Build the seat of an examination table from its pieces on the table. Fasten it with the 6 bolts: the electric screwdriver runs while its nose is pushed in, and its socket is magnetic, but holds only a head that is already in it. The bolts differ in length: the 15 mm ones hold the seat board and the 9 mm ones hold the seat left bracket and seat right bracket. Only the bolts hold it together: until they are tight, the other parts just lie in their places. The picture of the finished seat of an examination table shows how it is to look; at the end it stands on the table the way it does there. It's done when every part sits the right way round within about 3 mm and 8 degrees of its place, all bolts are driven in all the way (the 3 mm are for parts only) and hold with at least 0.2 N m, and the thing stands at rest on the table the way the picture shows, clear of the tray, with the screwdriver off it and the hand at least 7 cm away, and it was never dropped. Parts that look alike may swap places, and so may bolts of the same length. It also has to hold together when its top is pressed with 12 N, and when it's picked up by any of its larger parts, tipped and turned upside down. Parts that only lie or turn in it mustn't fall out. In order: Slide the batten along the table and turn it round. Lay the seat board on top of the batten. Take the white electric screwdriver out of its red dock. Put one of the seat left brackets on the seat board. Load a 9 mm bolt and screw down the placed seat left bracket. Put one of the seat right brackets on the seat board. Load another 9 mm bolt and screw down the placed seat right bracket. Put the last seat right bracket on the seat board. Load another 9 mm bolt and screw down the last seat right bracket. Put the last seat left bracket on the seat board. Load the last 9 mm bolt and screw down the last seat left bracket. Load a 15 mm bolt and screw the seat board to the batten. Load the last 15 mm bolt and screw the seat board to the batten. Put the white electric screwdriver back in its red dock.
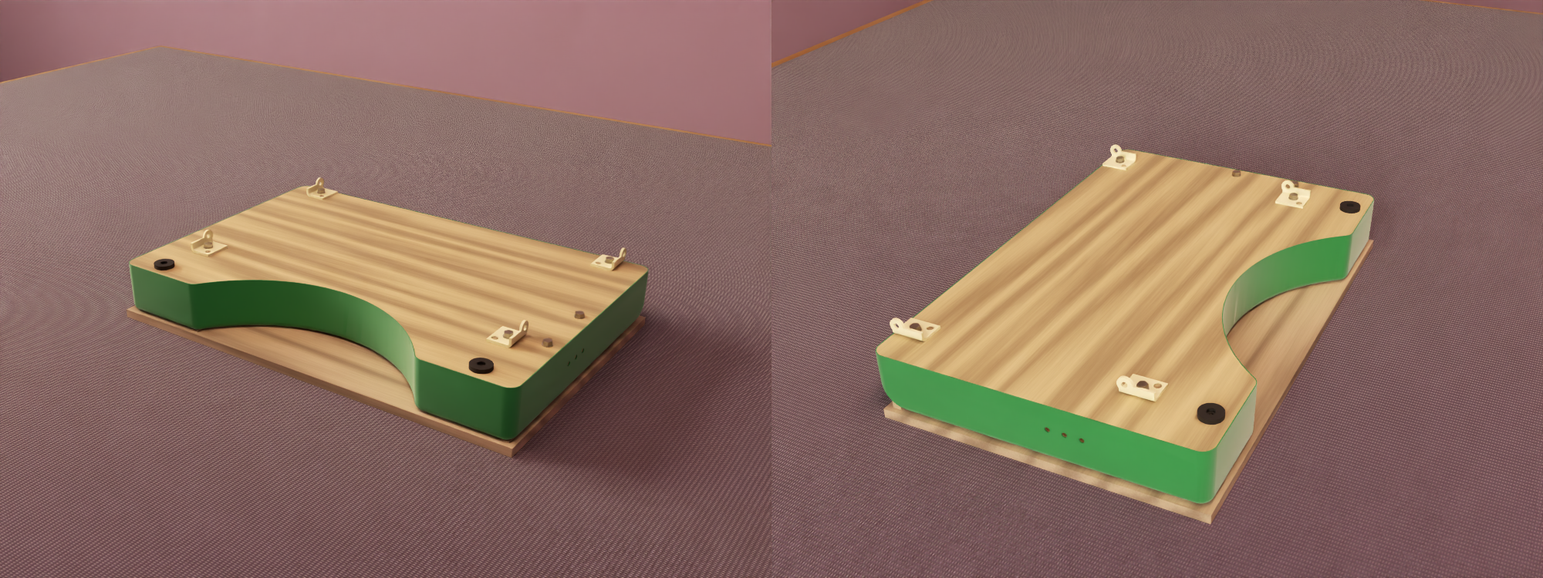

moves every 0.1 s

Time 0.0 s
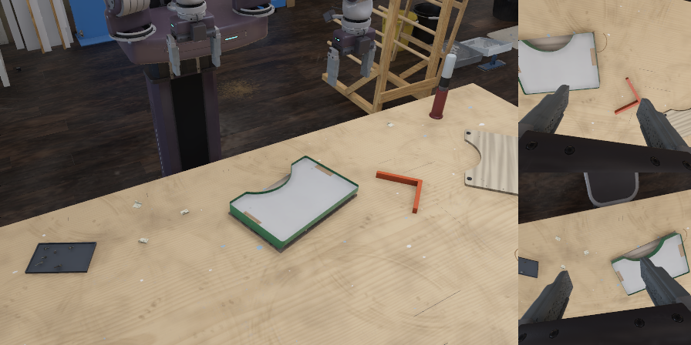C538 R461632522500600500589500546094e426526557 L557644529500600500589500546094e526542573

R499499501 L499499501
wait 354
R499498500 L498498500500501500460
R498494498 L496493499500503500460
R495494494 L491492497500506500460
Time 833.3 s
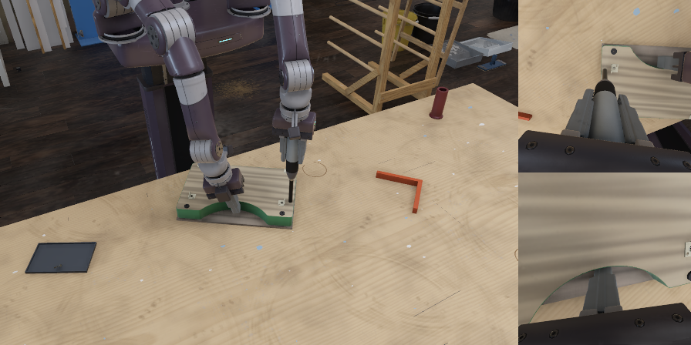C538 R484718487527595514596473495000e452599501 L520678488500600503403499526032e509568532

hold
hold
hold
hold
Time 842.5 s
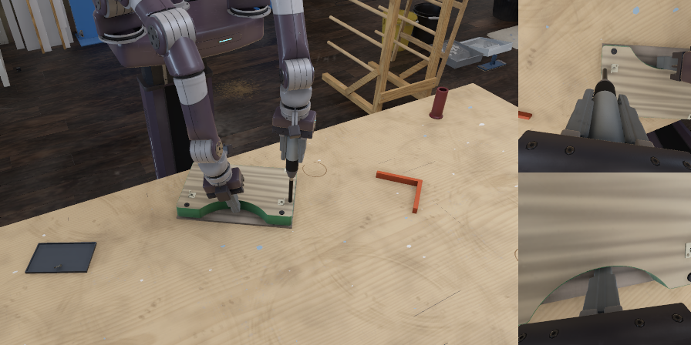C538 R484718488527595515596474495000e452599501 L520677489500600503403499526032e509567532

hold
hold
hold
hold
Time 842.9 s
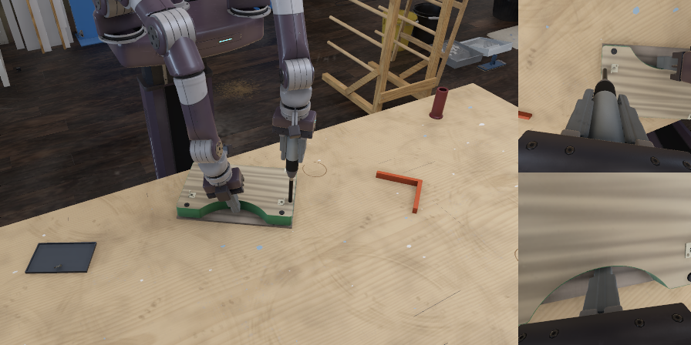C538 R484718488527595515596474495000e452599501 L520677489500600503403499525032e509567532

hold
hold
hold
hold
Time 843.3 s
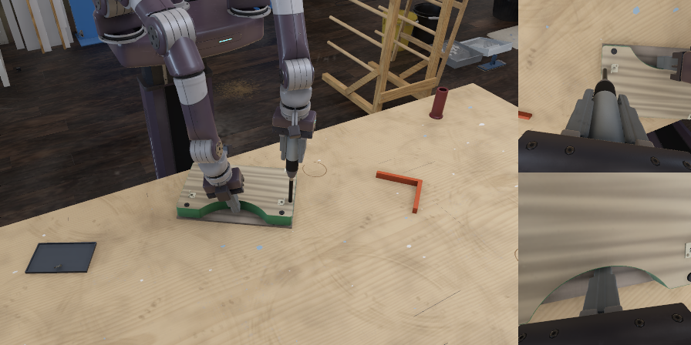C538 R484718488527595515596474495000e452599501 L520677489500600504403499525032e509567532

hold
hold
hold
hold
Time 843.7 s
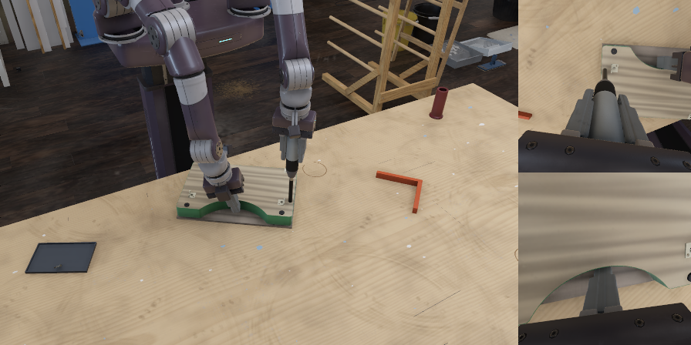C538 R484718488527595515596474495000e452599501 L520677489500600504403499526032e509567532

hold
hold
hold
hold
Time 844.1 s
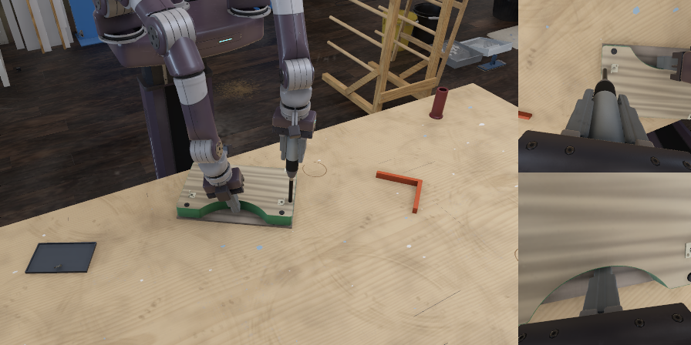C538 R484718488527595515596474495000e452599501 L520677489500600503403499525032e509567532

hold
hold
hold
hold
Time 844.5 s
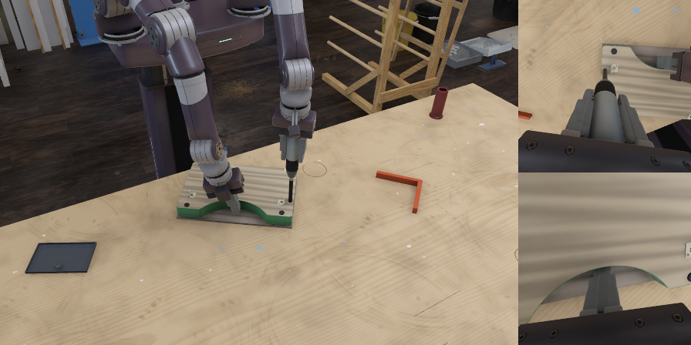C538 R484718488527595515596474495000e452599501 L520677489500600503403499525032e509567532

hold
hold
hold
hold
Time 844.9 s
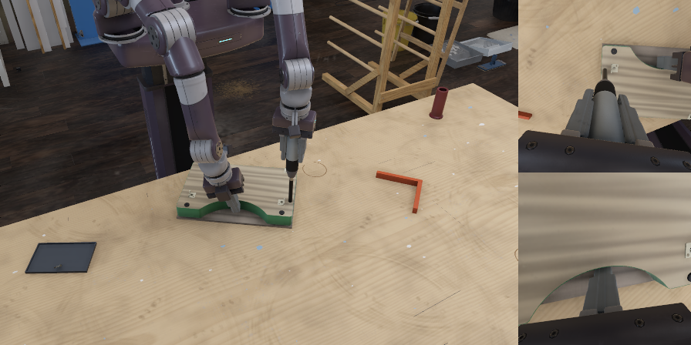C538 R484718488527595515596474495000e452599501 L520677489500600503403499525032e509567532

hold
hold
hold
hold
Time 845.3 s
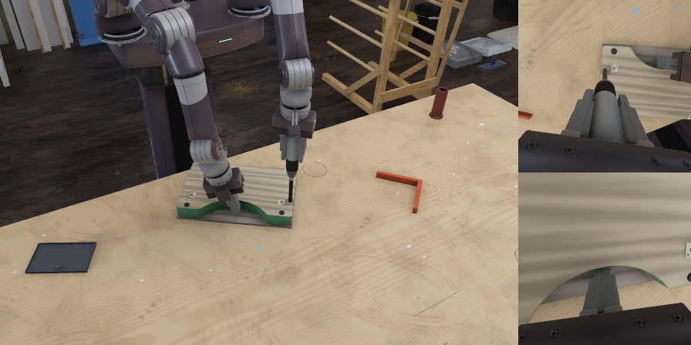C538 R484718488527595515596474495000e452599501 L520677489500600504403499525032e509567532

hold
hold
hold
hold
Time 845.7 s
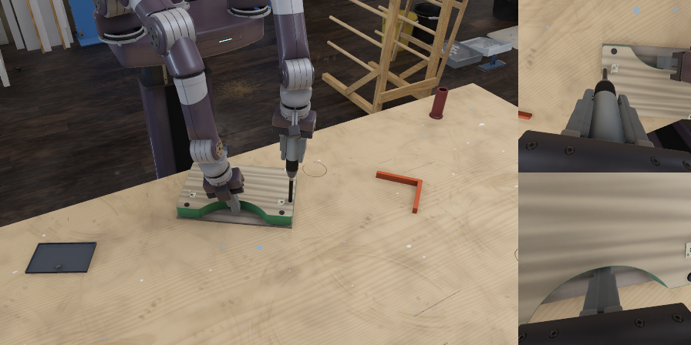C538 R484718488527595515596474495000e452599501 L520677489500600504403499525032e509567532

hold
hold
hold
hold
